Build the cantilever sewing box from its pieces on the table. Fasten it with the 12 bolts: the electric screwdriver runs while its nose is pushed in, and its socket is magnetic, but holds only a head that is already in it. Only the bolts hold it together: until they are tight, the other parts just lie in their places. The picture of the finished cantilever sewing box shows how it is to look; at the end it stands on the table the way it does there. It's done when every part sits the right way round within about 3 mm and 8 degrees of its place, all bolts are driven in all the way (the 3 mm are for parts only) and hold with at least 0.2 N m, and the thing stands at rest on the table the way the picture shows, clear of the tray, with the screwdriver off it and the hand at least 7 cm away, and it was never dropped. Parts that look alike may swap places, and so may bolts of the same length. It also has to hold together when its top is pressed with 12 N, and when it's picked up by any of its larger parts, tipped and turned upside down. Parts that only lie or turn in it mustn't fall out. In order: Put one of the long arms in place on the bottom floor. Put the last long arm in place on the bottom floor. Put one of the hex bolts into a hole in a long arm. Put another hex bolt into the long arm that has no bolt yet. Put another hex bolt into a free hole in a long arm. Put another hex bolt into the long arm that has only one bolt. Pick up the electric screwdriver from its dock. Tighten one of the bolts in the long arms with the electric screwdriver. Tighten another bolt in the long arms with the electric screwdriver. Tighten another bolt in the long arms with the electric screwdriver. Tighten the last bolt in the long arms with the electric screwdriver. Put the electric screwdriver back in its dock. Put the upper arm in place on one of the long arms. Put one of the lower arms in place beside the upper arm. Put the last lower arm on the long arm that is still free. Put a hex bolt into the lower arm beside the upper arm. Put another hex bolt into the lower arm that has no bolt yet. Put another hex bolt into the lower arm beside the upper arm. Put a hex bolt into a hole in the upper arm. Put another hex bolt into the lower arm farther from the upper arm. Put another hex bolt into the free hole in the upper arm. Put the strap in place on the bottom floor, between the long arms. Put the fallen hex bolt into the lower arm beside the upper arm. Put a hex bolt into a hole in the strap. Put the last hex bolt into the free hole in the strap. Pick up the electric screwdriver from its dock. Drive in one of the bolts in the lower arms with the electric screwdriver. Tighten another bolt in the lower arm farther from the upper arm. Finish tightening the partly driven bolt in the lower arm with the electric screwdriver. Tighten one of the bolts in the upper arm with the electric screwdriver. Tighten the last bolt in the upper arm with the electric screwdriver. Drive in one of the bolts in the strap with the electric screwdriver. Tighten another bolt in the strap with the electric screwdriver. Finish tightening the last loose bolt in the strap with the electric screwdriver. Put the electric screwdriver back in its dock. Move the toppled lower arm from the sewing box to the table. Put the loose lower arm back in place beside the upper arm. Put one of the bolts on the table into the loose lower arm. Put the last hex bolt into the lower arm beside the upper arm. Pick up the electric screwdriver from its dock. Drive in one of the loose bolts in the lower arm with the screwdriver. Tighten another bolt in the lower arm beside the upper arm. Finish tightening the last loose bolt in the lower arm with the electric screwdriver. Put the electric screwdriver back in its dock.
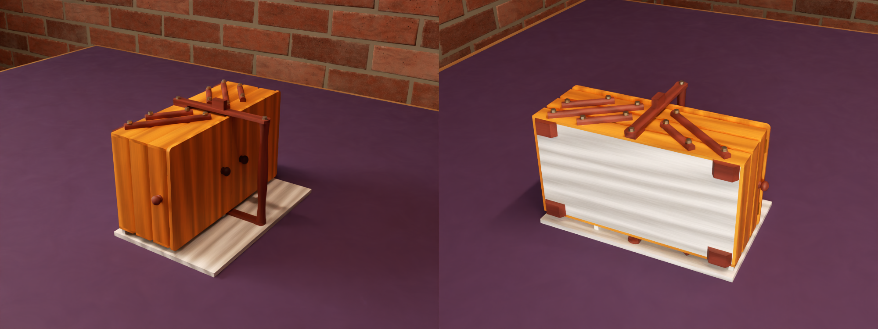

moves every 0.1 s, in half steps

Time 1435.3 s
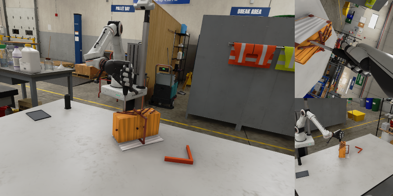C517 R483547448541534416590499544000t591636613i531550589m508551578r483552570l458562570e437472576

hold
hold
R497500503
R497496505
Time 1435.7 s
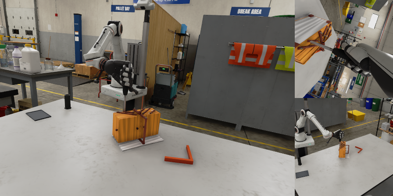C517 R483547448541534416590499544000t591636613i531550589m508551578r483552570l458562570e437472576

R498494506
R498494506
R499494504498500499500
R497494503
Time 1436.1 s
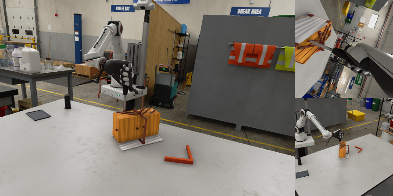C517 R483547448541533415590499543000t591636613i531550589m508551578r483552570l458562570e437472576

hold
hold
hold
hold
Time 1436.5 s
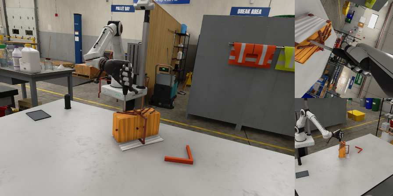C517 R483546448542532415590499543000t591636613i531550589m508551578r483552570l458562570e437472576

hold
hold
hold
R501496502
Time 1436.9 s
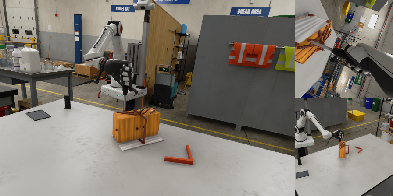C517 R483546448542532415590499543000t591636613i531550589m508551578r483552570l458562570e437472576

hold
R501496504
R500496506
R498496508
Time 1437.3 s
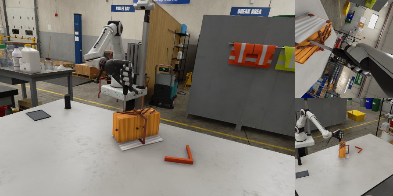C517 R483546448542532415590499544000t592636613i531550589m508551578r483552570l458562570e437471576

R497496505
R496496501
R496496499
R498496499
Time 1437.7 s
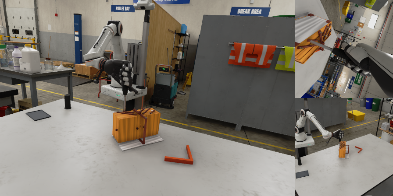C517 R483546448542532415590498543000t592636613i531550589m508551578r483552570l458562570e437472576

R500496500
R503496503
hold
R500496506
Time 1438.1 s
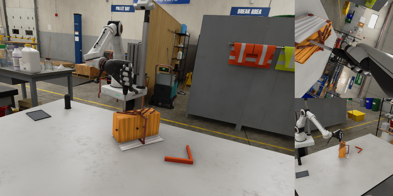C517 R483546448541532415590499543000t592636613i531550589m508551578r483552570l458562570e437472576

hold
R497496503
hold
R499498504
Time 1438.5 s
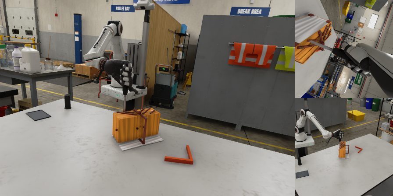C517 R483546448542532415590499543000t592636613i531550589m508551578r483552570l458562570e437472576

hold
hold
hold
hold
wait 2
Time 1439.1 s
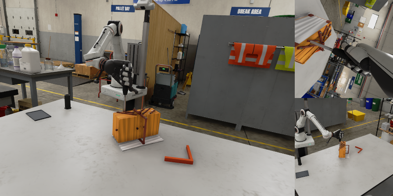C517 R483547448542533415590499544000t592636613i531550589m508551578r483552570l458562570e437472576

R499500502
R500506500
R502510499
R502512499
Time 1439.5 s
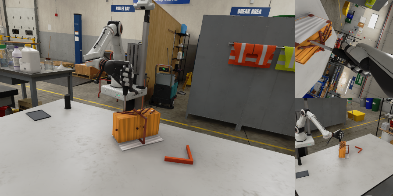C517 R483547448541534415590499544000t592636613i531550589m508551578r483552570l458562570e437472575

R500512500
hold
R498508501
hold
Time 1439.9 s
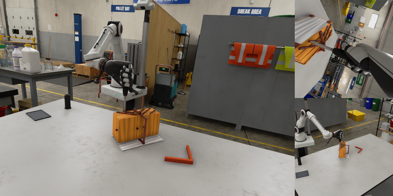C517 R483548447541534416590499543000t591636613i531550589m508551578r483552570l458562570e437472575

R499508502
hold
hold
hold
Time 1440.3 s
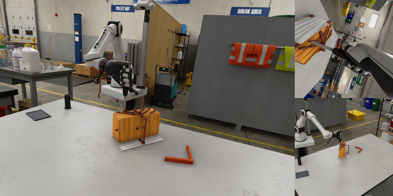C517 R483548447541535416590499544000t591636613i531550589m508551578r483552570l458562570e437472575

hold
hold
hold
hold
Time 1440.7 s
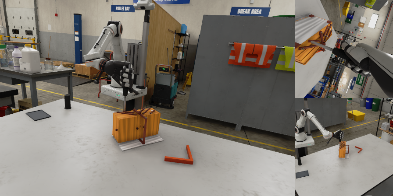C517 R484548447541535416590499544000t591636613i531550589m508551578r483552570l458562570e437472575

hold
hold
hold
hold
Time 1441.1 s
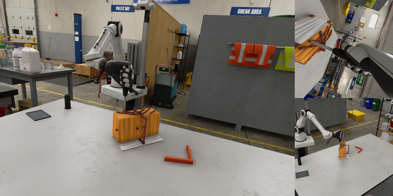C517 R484548447541535416590499544000t591636613i531550589m508551578r483552570l458562570e437472575

R497508503
hold
R499508502
R499508502
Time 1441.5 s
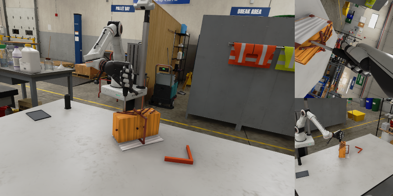C517 R483549447541534416590499543000t591636613i531550589m508551578r483552570l458562570e437473575

hold
hold
R499508502
hold
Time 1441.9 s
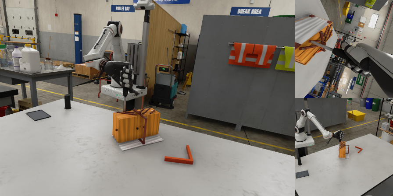C517 R484549447541535416590499543000t591636613i531550589m508551578r483552570l458562570e437473575

hold
hold
hold
R498508501
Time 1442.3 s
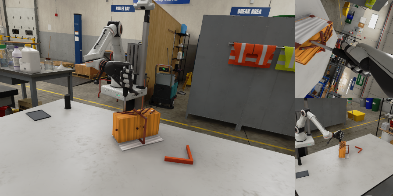C517 R484549447541535416590499544000t591636613i531550589m508551579r483552570l458562570e437473574

hold
hold
R499508504
hold
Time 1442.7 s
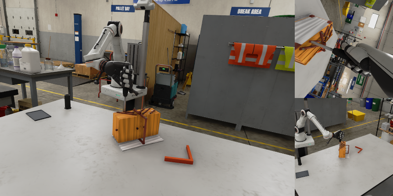C517 R484549447541535416590499543000t591636613i531550589m508551579r483552570l458562570e437473575

hold
R499508502
R499510502
hold
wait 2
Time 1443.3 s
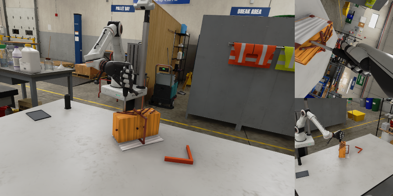C517 R484549447541535416590499543000t591636613i531550589m508551578r483552570l458562570e438473574

hold
hold
hold
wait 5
R498502506
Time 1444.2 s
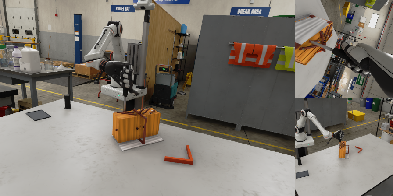C517 R484549447541535416590499543000t591636613i531550589m508551578r483552570l458562570e438473574

R497492512
R497492512
hold
Rr500502498
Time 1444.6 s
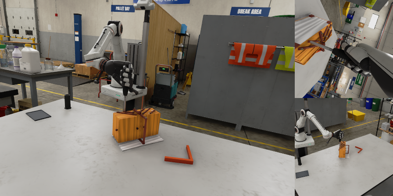C517 R483548448541533415590499544000t592636613i531550589m508551579r483552569l458562570e437472576

hold
hold
R499500504
R497498503
